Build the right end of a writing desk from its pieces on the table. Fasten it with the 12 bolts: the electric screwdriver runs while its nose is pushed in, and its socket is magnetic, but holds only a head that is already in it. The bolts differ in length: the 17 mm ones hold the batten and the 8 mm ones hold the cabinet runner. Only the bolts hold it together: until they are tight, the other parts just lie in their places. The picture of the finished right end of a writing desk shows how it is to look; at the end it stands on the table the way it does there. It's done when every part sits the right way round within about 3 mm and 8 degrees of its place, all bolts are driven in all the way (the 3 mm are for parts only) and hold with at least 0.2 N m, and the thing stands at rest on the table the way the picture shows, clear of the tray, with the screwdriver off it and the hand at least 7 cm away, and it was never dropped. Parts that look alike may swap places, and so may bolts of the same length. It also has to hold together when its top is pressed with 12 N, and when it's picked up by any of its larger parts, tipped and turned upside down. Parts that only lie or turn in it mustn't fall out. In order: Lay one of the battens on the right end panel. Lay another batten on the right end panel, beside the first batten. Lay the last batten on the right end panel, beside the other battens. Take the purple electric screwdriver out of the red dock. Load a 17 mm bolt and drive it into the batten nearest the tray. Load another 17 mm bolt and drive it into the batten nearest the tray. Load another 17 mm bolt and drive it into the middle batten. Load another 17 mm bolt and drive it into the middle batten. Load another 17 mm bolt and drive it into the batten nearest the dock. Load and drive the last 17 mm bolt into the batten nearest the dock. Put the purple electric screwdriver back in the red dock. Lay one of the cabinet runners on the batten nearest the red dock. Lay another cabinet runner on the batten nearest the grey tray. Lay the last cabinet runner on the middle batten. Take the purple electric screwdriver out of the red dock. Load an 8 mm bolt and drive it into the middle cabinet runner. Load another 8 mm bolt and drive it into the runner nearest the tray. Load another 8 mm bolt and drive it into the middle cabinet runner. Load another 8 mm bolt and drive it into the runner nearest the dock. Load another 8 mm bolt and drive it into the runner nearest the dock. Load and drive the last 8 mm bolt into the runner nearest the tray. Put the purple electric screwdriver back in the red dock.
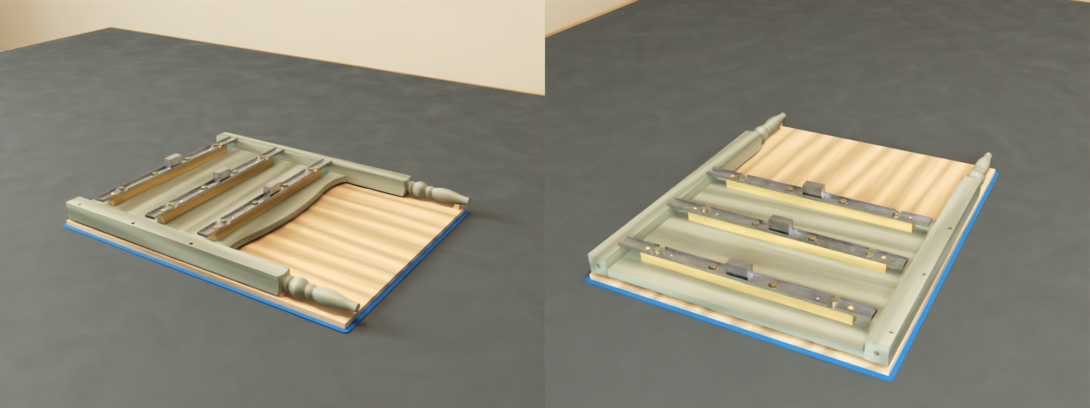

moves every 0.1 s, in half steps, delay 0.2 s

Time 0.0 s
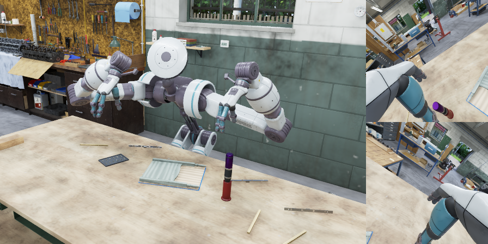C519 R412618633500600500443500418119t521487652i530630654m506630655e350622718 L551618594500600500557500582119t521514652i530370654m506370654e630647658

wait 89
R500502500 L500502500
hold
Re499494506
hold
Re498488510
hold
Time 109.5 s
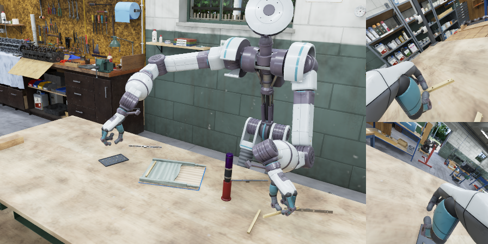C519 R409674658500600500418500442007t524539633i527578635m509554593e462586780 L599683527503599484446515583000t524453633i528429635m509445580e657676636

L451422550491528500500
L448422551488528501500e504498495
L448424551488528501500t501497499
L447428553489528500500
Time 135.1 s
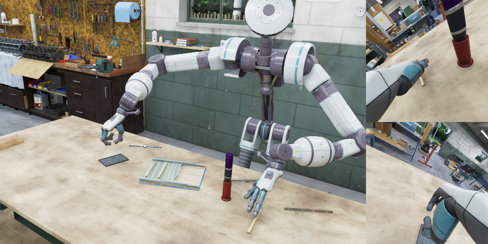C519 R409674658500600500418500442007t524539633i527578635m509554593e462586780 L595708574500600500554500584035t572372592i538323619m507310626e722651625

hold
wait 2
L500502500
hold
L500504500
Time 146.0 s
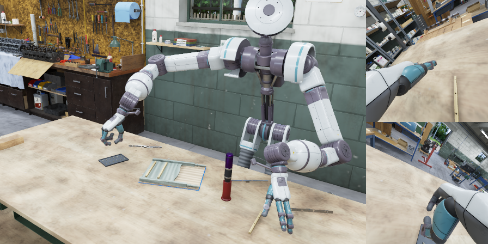C519 R409674658500600500418500442007t524539633i527578635m509554593e462586780 L598694534500600500490500600031t598417622i528343639m502389653e692663621

Lt438558509
Lt468527497m500502490
Lt489509497
hold
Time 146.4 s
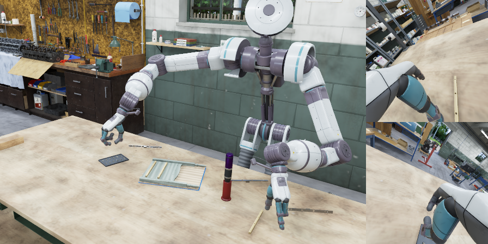C519 R409674658500600500418500442007t524539633i527578635m509554593e462586780 L598694534500600500490500600079t528508654i522372653m509446595e692663621

Lt498496501i500501501
L500500500500504500500t499492501i500505501
L497502501500510500500t500489501i500508501
L497504503500522500500t500489500i500510500
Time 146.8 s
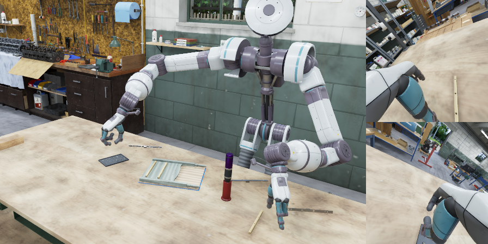C519 R409674658500600500418500442007t524539633i527578635m509554593e462586780 L598694534500600500491500600079t522510653i522375654m509446593e693663621

L493504506499532502500t500489500i500510500
L491504505499542502500t500489500i500510500e547474488
L487504505499548502500t500489500i500510500
L487504505498552504500t500490496i500511496
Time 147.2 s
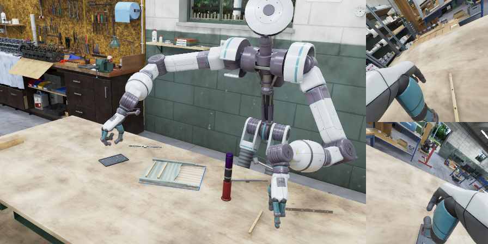C519 R409674658500600500418500442007t524539633i527578635m509554593e462586780 L597695535500600500513500599059t522496653i522387654m509446593e699660620

L486506507500552504500t501489489i501511490
L488506508500552504500t502490484i502510485
L487504505500552504500t502492485i503509484
L487504505500554504500t501494489i502509490
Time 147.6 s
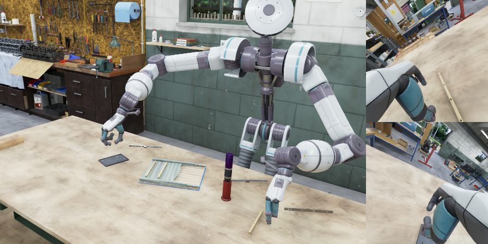C519 R409674658500600500418500442007t524539633i527578635m509554593e462586780 L594696537499600499545501589039t522483647i522401648m509446593e706655617

L487504505500554504500t500493495i501510496
L489506506500552504500t500491498i501510500
L487506505500552504500t500491499i501511500
L487504505500552504500i501505500
